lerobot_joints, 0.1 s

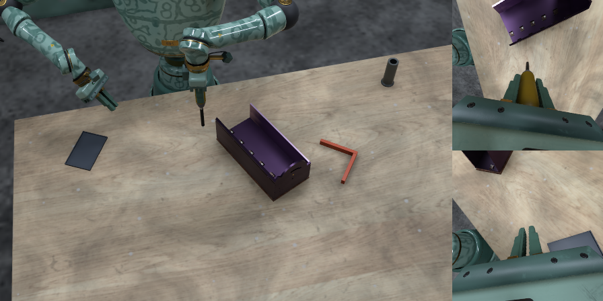R joints 52 66 -77 121 -117 44 -33, 391 -175 137, 22 60 -77, 94 -34 0, 7. L joints 100 32 -84 92 135 -121 15, 503 146 334, 1 0 -100, 100 5 1, 30. Torso joints 361. Base. Camera 1626 325 1621, -58 -6 -81, -6 100 -3
{"right_j1.pos": 52.4, "right_j2.pos": 66.4, "right_j3.pos": -77.1, "right_j4.pos": 121.4, "right_j5.pos": -116.9, "right_j6.pos": 44.0, "right_j7.pos": -32.5, "right_grip.pos": 7, "left_j1.pos": 99.8, "left_j2.pos": 31.7, "left_j3.pos": -84.4, "left_j4.pos": 92.1, "left_j5.pos": 134.7, "left_j6.pos": -120.6, "left_j7.pos": 15.0, "left_grip.pos": 28, "t1.pos": 360.5, "forward.pos": 0.0, "left.pos": 0.0, "turn_left.pos": 0.0}

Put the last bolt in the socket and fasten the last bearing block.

{"right_j1.pos": 55.9, "right_j2.pos": 70.5, "right_j3.pos": -79.4, "right_j4.pos": 124.0, "right_j5.pos": -122.9, "right_j6.pos": 56.4, "right_j7.pos": -33.3, "right_grip.pos": 8, "left_j1.pos": 97.6, "left_j2.pos": 37.3, "left_j3.pos": -82.9, "left_j4.pos": 90.0, "left_j5.pos": 133.0, "left_j6.pos": -121.5, "left_j7.pos": 7.7, "left_grip.pos": 0, "t1.pos": 360.6, "forward.pos": 0.0, "left.pos": 0.0, "turn_left.pos": 0.0}
